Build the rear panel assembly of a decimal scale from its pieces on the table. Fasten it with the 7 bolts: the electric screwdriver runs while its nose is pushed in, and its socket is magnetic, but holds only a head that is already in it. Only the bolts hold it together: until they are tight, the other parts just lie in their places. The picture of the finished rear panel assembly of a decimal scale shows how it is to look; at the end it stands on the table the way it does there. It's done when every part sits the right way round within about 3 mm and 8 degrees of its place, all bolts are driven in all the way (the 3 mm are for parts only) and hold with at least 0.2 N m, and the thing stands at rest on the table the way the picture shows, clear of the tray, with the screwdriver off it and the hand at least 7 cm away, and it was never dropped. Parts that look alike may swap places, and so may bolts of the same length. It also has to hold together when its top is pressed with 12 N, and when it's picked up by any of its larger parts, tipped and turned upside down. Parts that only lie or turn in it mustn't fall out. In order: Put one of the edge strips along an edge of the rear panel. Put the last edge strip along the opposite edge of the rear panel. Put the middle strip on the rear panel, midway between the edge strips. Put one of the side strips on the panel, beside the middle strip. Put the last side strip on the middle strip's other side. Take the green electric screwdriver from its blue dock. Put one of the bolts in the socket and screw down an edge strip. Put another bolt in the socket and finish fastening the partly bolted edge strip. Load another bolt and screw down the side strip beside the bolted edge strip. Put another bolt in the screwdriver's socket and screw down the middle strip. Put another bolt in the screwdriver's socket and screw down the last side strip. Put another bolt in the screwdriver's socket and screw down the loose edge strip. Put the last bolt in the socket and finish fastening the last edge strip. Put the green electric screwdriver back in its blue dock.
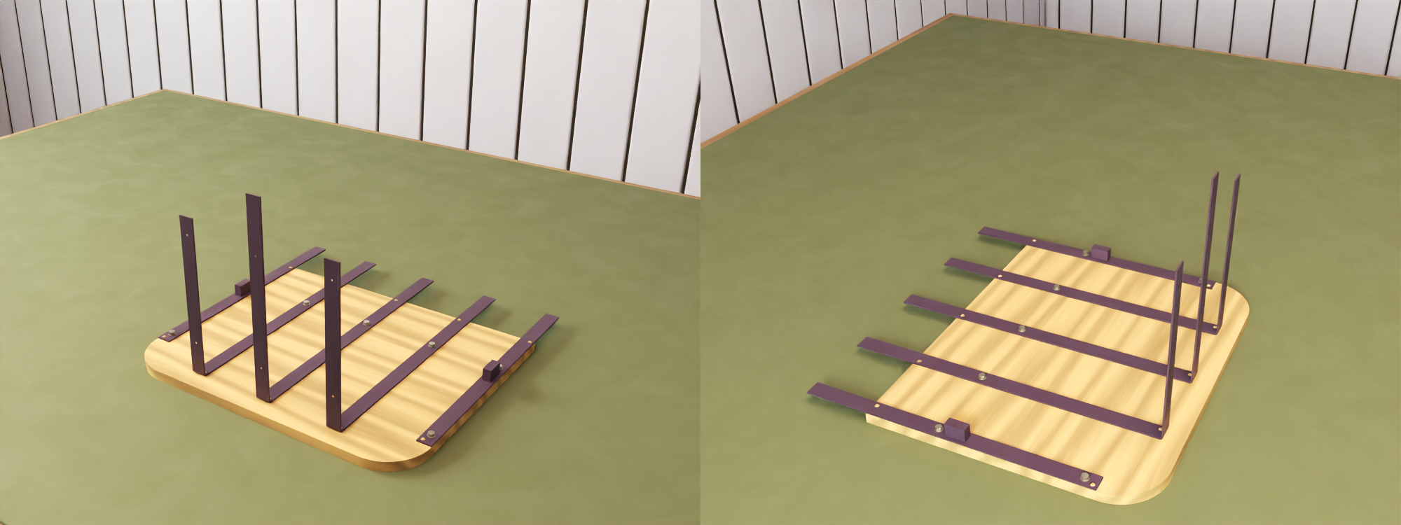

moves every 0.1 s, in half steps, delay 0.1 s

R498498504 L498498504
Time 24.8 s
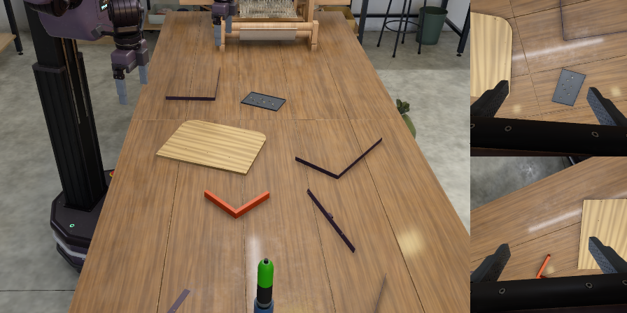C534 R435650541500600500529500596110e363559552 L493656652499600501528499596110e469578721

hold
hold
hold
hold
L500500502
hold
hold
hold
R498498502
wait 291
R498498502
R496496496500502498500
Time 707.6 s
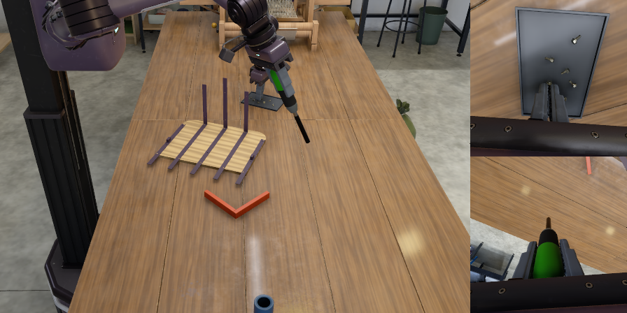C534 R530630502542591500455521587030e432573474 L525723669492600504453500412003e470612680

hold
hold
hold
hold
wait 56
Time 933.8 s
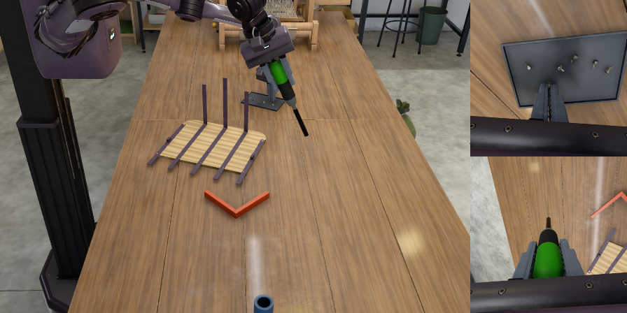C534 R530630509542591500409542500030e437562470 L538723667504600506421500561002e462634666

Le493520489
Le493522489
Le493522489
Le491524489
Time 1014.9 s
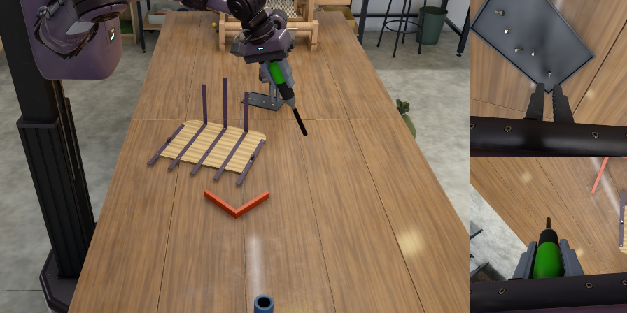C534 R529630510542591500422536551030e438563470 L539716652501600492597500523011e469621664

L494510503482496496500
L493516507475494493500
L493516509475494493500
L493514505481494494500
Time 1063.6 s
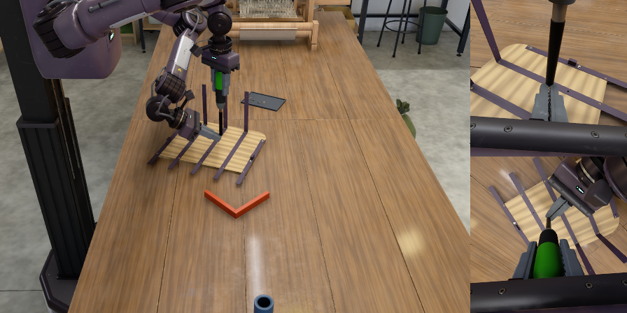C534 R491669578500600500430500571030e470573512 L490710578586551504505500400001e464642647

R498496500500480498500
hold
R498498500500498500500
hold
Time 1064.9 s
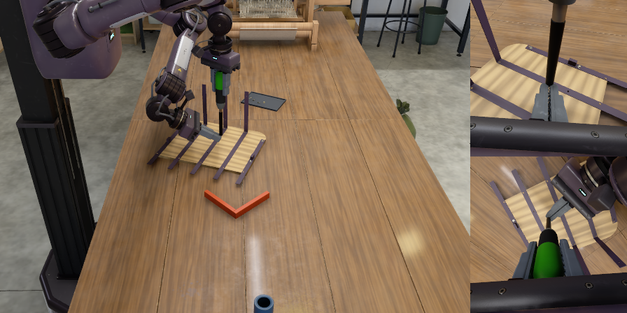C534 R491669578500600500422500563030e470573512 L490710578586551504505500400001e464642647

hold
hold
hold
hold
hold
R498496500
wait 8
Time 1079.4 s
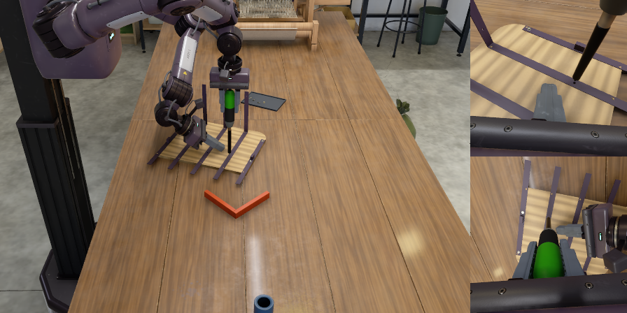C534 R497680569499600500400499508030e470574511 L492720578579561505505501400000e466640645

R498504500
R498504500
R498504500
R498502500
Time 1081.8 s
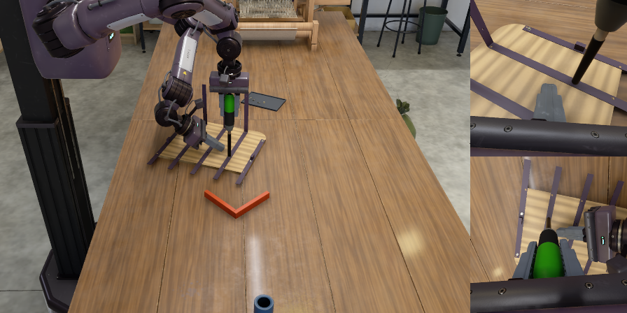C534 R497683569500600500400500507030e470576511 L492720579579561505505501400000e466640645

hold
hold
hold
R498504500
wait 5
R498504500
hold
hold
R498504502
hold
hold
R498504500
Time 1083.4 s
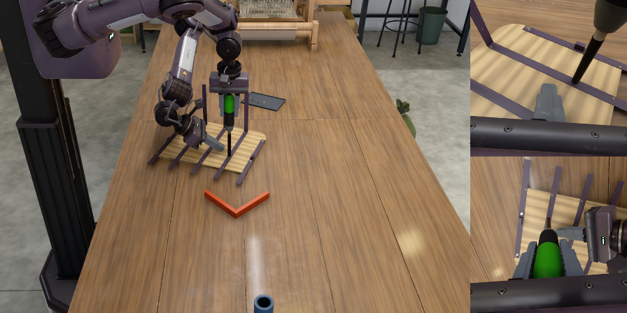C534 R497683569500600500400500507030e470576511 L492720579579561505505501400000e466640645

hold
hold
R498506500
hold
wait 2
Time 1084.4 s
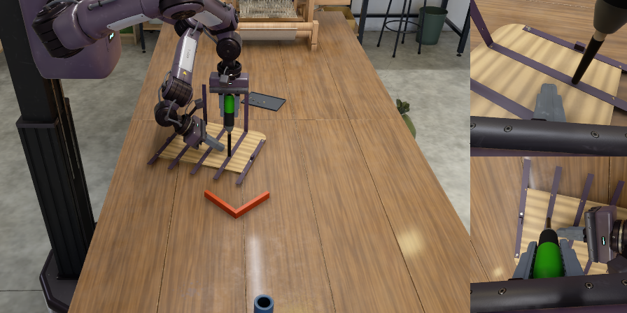C534 R497683569500600500400500507030e470576511 L492720579579561505505501400000e466640645

hold
hold
R498506500
hold
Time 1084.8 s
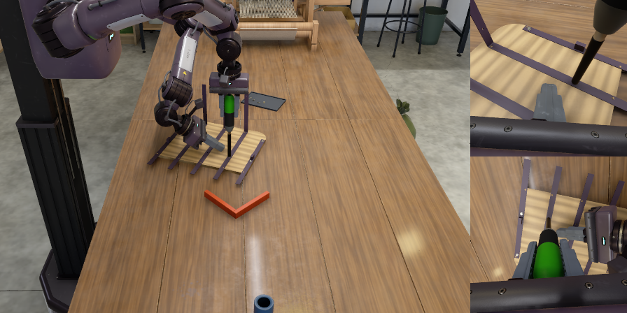C534 R497684569500600500400500507030e470576511 L492720579579561505505501400000e466640645

hold
R498506500
hold
hold
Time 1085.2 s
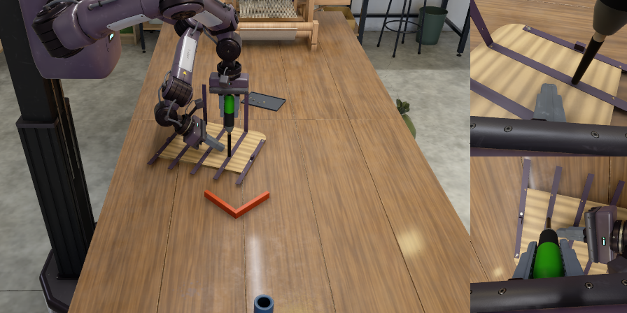C534 R497684569500600500400500507030e471576511 L492720579579561505505501400000e466640645

R498506500
hold
hold
R498506500
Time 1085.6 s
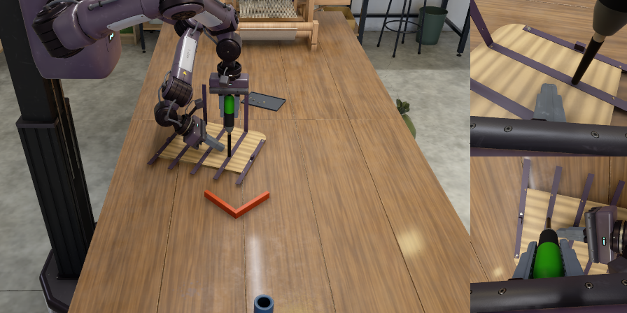C534 R497684569500600500400500507030e471576511 L492720579579561505505501400000e466640645

hold
hold
R498506500
hold
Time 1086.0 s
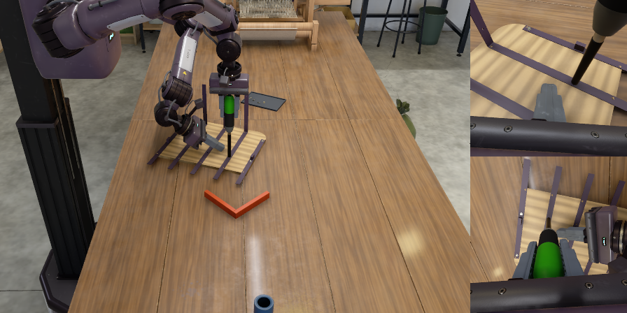C534 R497684569500600500400500507030e471576511 L492720579579561505505501400000e466640645

hold
hold
hold
hold
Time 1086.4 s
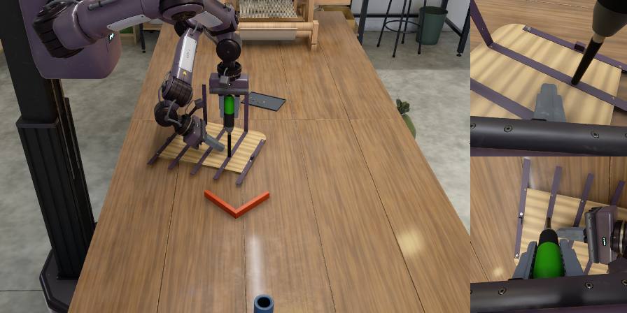C534 R497684569500600500400500507030e471576511 L492720579579561505505501400000e466640645

hold
hold
hold
hold
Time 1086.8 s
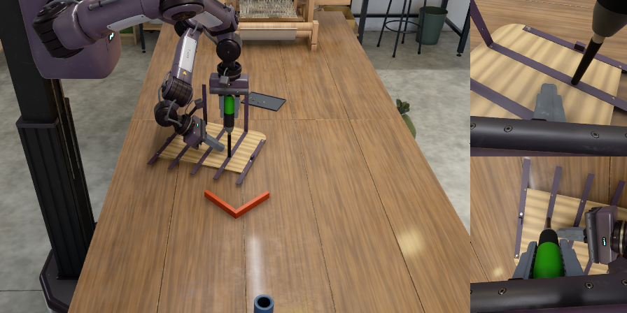C534 R497684569500600500400500507030e471576511 L492720579579561505505501400000e466640645

hold
hold
hold
hold
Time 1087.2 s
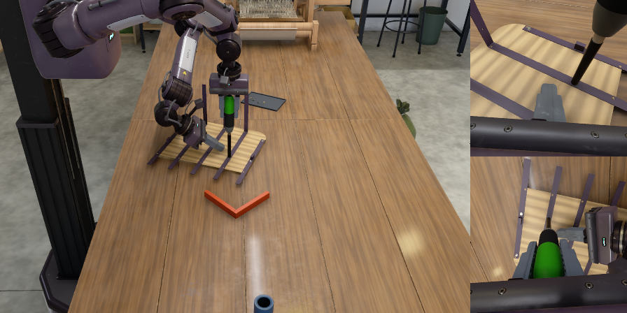C534 R497684569500600500400500507030e471576511 L492720579579561505505501400000e466640645

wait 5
R498498500
R498488500
R498474500e494484501
R498456502
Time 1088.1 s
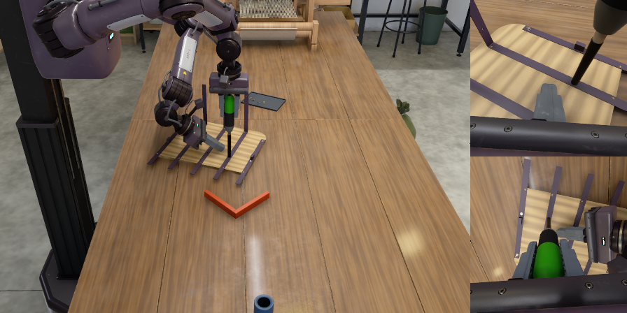C534 R497683569500600500400500507030e470575511 L492720578579561505505501400000e466640645

R498450502
R498452500
R498458500
R498464500
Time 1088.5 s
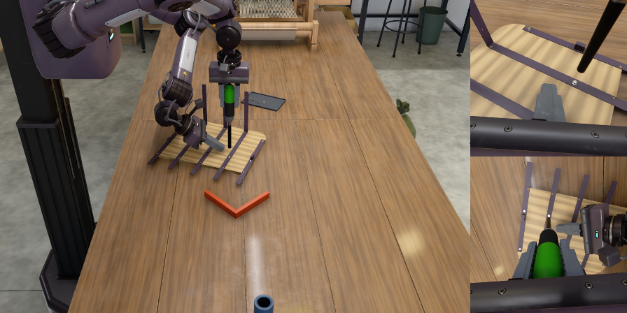C534 R497673569500600500400500507030e467569509 L492720579579561505505501400000e466640645

R498476500
R498488500
hold
hold
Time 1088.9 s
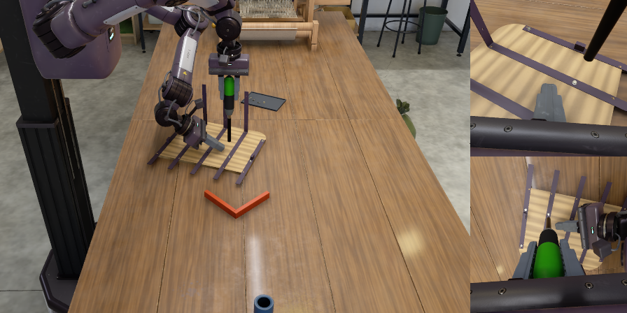C534 R497669569500600500400500507030e466568508 L492720578579561505505501400000e466640645

hold
hold
hold
hold
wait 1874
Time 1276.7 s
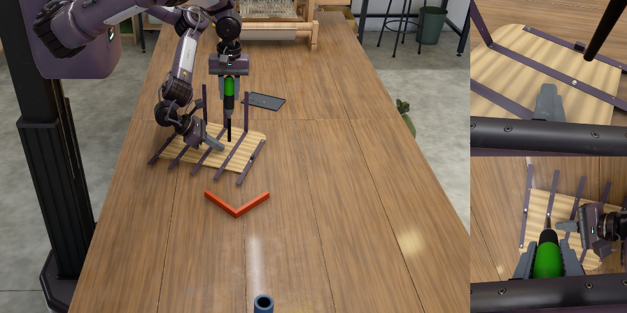C534 R497669569500600500400500507030e467568508 L492720578579561505505501400000e466640645

hold
hold
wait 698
L498498502
R503492492500502498500 L498476502
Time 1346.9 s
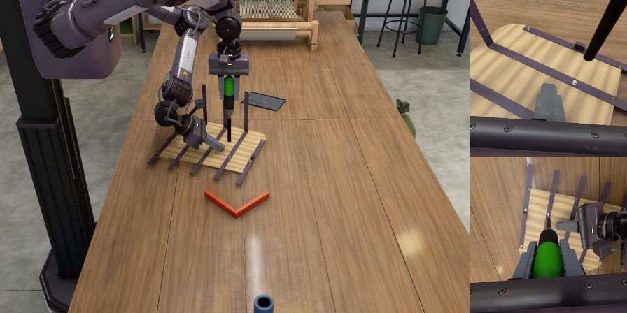C534 R497669569500600500400500507030e467568508 L492720579579562505505501400000e466640645

R506486485500504496500e493490489 L500450500496496502500
R508482479500506496500 L502428504481482504500
R511480475500506496500 L503414510467468506500
R513478471501506494500 L504404517457458507500
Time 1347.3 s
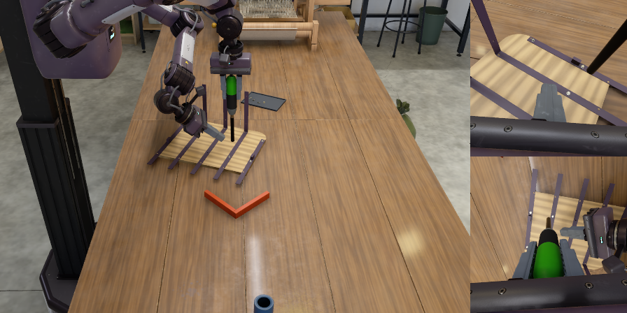C534 R500666565503600501401503511030e464566505 L492706579576565506518488402000e457648657

R514476467501506492500 L506400519451454508514e402574545
R516476464501508492500 L508398519451452508507e399572519
R519474460503508492500 L511402523451450508500
R519472460503508492500 L518422536452448511500
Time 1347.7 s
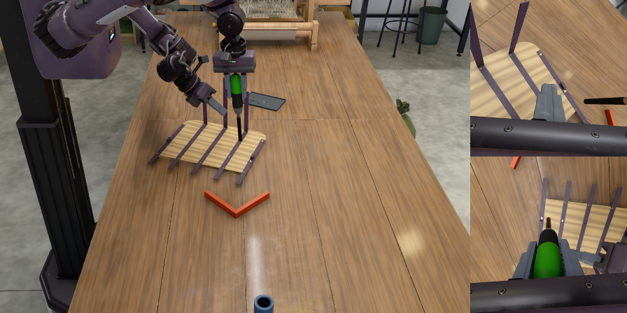C534 R504661557508600502402508517030e461564497 L495684584568573506552458426000e434664661

R521470460501510490500e479488473 L526446551452446511508
R521470460501510490500 L536470569455444509500
R519470460501508492500 L543488583459442507500
R519470460501508492500 L548496592463442508500
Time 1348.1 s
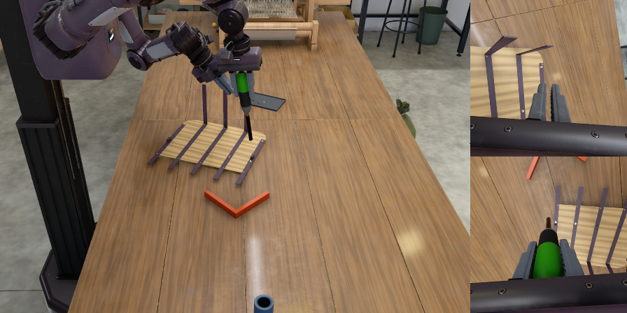C534 R509655548515599502404514524030e455562490 L503677598559581506579445471006e419672655

R521470460501510490500 L549498594465440508500
R521470458501510490500 L546500592467438508500
R519470458501508490500e478492477 L546500590467436508503
R519470458501508492500 L546500590467436508500
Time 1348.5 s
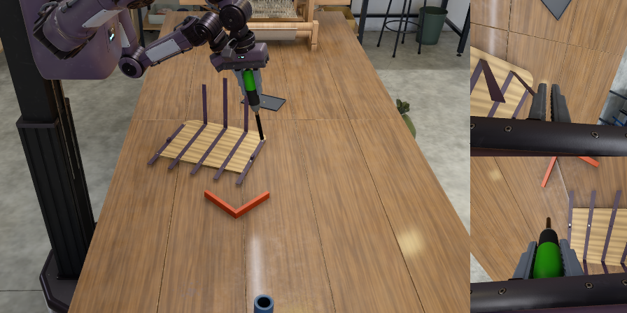C534 R514649538522597502407521530030e450561484 L514677619549587510583450524008e416675645

R521468460501508492500 L546498590469436508500
R521470460503510490500 L548498588469436508500
R519472462503508490500 L545498580471440507500
R509482477501504494500 L526498549481464504500e538488506
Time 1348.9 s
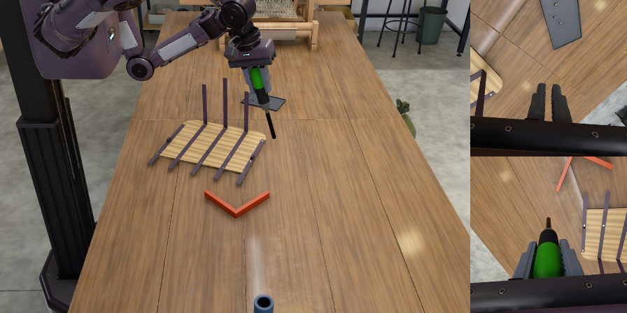C534 R519643529529596503411526537030e445561478 L524677638538592509563467570008e425673640

L508496517494488501500e515492524
R496496502 Le508494531
L498498500e508494531
Le511492529
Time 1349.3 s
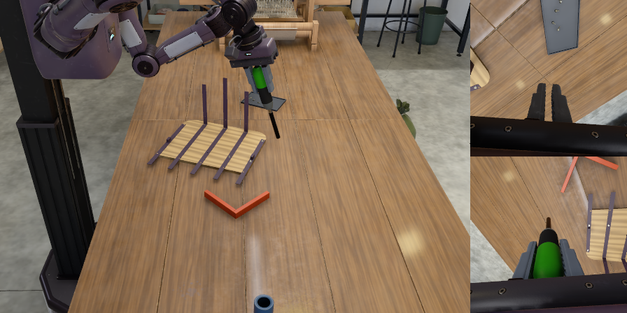C534 R519642529530595502411527537030e445561478 L526677640537593508560469574008e427671645

Le513490528
Le515490526
Le517488524
Le519486524
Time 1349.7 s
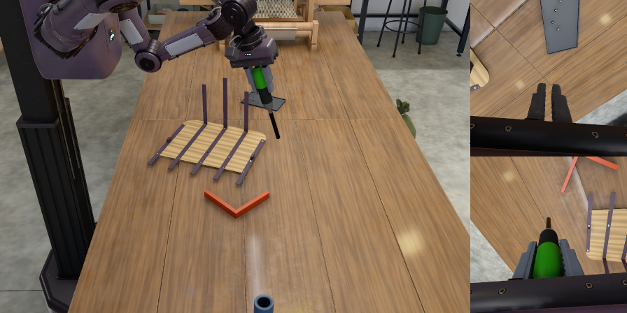C534 R519642528530596502411527537030e445561478 L526677640537592509560469574008e429669652

Le521484525
Le523484525
L500498502500498500500e524482523
R503490488500504498500 L513500528492480503500
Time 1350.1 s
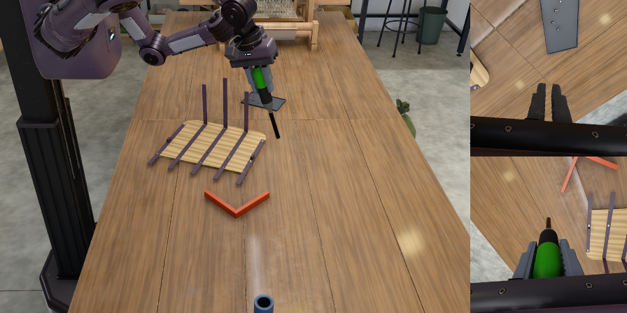C534 R519642529530595502411527537030e445561478 L526677640537592509559469574008e433666658

R513480473501506494500 L533500566479454506500
R516474466501508492500 L543504583475438509500
R516474468503508492500e494512483 L543510583477434509500
R513476471503506494500 L534530570481434510500
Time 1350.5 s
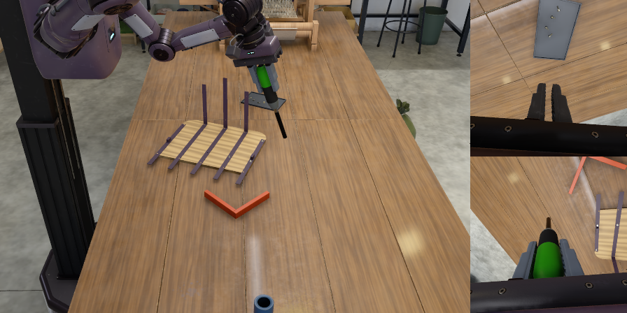C534 R523638522534594502415530542030e442562474 L535678657528596507524486596008e443661656

R511478471501506494500 L522556551485432510500e543476479
R511478473501506494500 L512578534489432509500
R511480475501506494500 L507588525491434507500
R509482477501504494500 L502588516491440507500
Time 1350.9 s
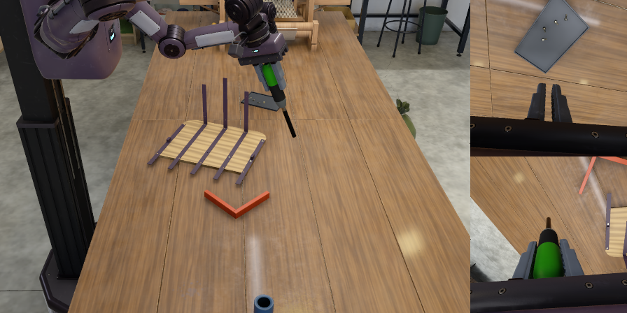C534 R526634516538593501418533546030e440563472 L539695666517598508474496596008e450658649

R508482479501504494500 L499580512491446507500
R506484481500504496500 L499568510493452507500
R506486485500504496500 L499560510495460505500
R503486488500504496500 L499548508496468504500
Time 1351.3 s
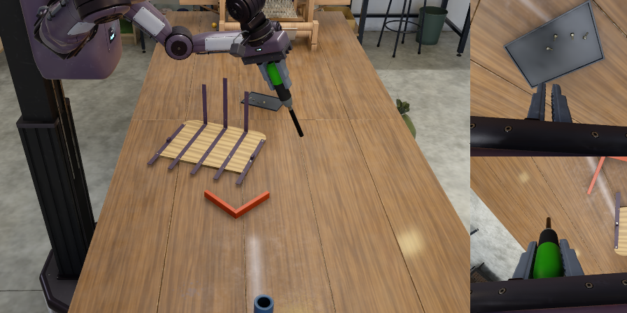C534 R529631511541591500420536549030e438564470 L539711669508599507441499580008e456653639

R503488490 L500538504496474502500
R501490494500502498500 L500520502498484502500
R498494498 L498506502
hold
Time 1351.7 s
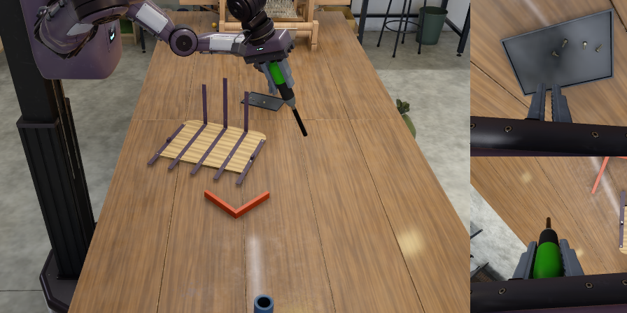C534 R529630510542591500422536550030e438564470 L540716669506600506431500572008e459651638

hold
hold
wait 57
B495500500
B482499500
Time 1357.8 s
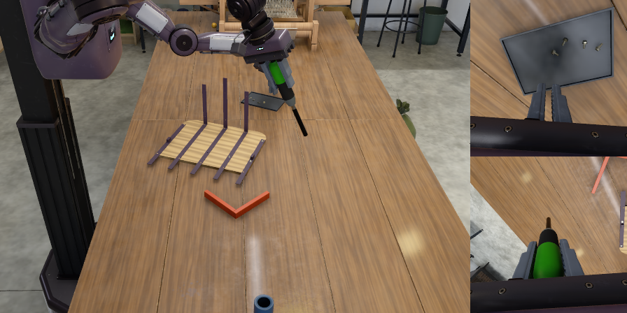C534 R529630510542591500422536550030e437564470 L540716669506600506431500572008e458651638

B468498500
B462498500
B468499500
B483499500
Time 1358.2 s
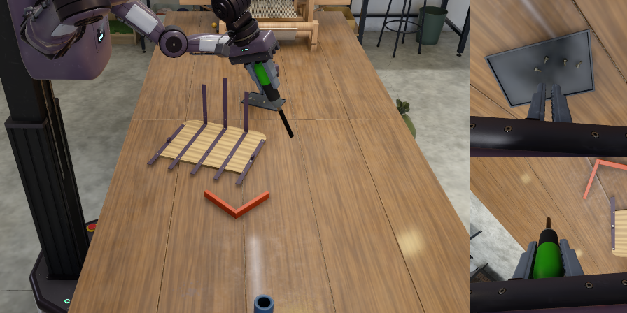C534 R515629509543591500422537550030e422564469 L526716669506600506431500572008e443651637

R516508502
hold
hold
hold
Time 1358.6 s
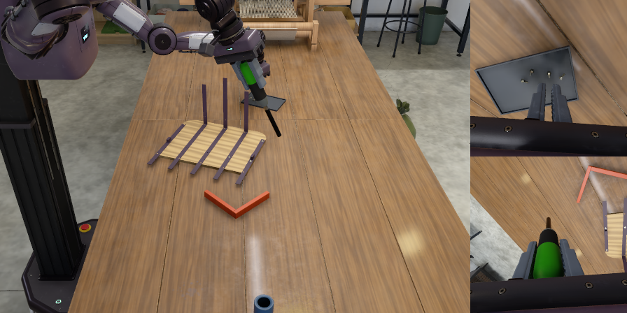C534 R516631509541591500421536550030e423564470 L525717669505600506431499572008e443650637

hold
L488492501500498498500
hold
hold
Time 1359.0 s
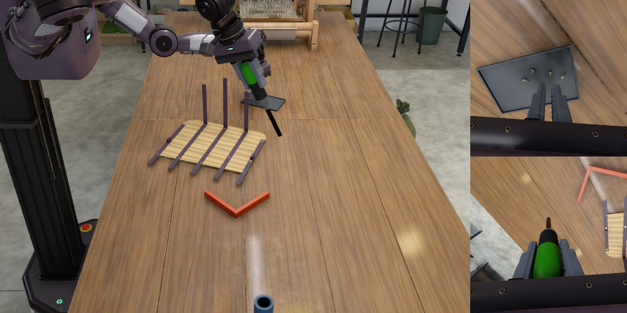C534 R513629509543591500422537550030e422564469 L523716668506600506430500572008e443651637

hold
hold
hold
hold
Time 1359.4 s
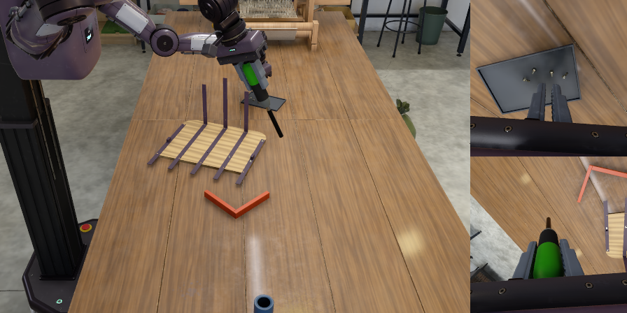C534 R514630509542591500422536550030e422564469 L524717668506600506430500572008e443651637

hold
hold
hold
hold
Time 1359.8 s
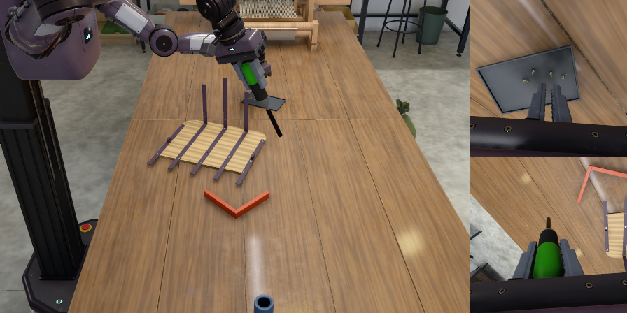C534 R514630509542591500422536550030e422564469 L524716668506600506430500572008e443651637

hold
hold
hold
hold
hold
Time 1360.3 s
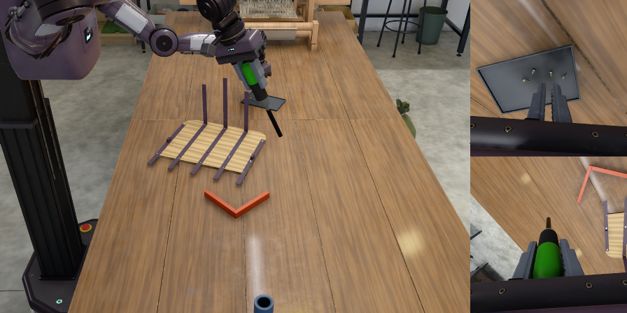C534 R514630509542591500422536550030e422564469 L524716668506600506430500572008e443651637

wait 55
L494506499500508500500
L490516497500518500500
L491520495500520500500
L492518497500516500500
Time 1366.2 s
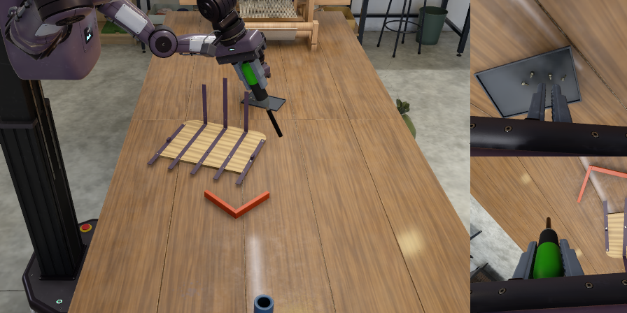C534 R514630509542591500422536550030e422564469 L523719668506600505437500577008e441653636

L496514500
L500510502
L500504502
L498500502500502498500
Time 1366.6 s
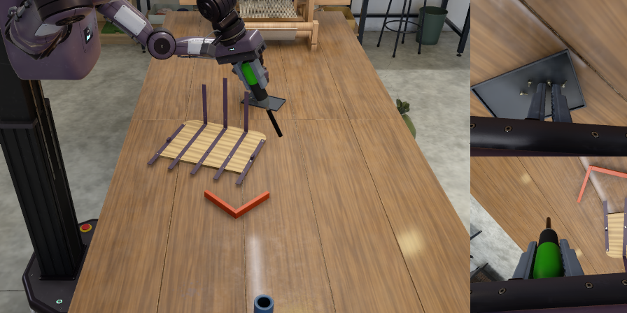C534 R514630509542591500422536550030e422564469 L523722668506600505441500581008e441653636

hold
hold
hold
hold
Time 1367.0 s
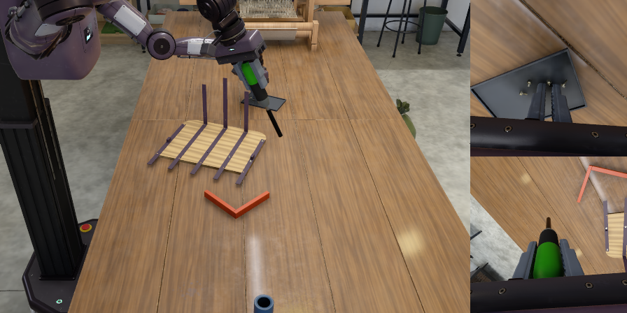C534 R514630509542591500422536550030e422564469 L523722668507600505442500581008e440653636

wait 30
L498500502
L498502502
L498502502
L498502502
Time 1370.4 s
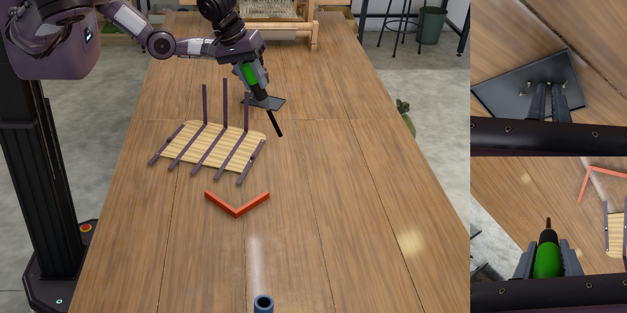C534 R514630509542591500422536550030e422564469 L524723668507600505442500581008e440653636

hold
hold
L498500502500500500497
hold
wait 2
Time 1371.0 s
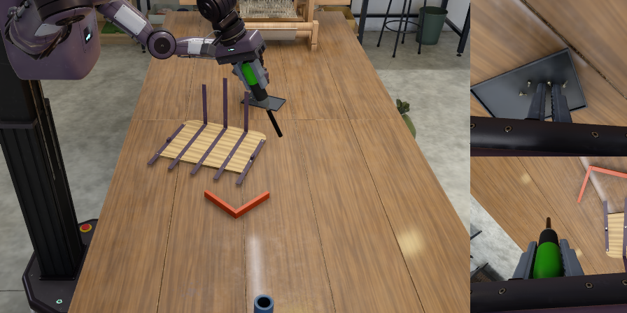C534 R514630509542591500422536550030e422564469 L524723668507600505442500581008e441653636

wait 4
L496500502500500500496
hold
hold
L496500502500500500509
hold
